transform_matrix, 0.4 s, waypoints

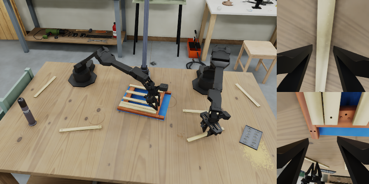R 376 115 68, 24 43 -87, -96 23 -15, 46. L 514 402 19, -1 -1 -100, -90 -45 1, 34. Camera 1300 84 1005, -74 -7 -66, -10 100 0
right matrix: -0.132 -0.962 0.238 0.376 -0.872 0.227 0.434 0.115 -0.472 -0.150 -0.869 0.068; gripper: 0.046
left matrix: 0.446 -0.895 -0.008 0.514 -0.895 -0.445 -0.013 0.402 0.008 0.013 -1.000 0.019; gripper: 0.034

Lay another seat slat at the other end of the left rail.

right matrix: -0.132 -0.962 0.238 0.376 -0.871 0.227 0.435 0.115 -0.472 -0.150 -0.869 0.068
left matrix: 0.443 -0.896 -0.009 0.514 -0.896 -0.443 -0.015 0.403 0.009 0.014 -1.000 0.017; gripper: 0.027
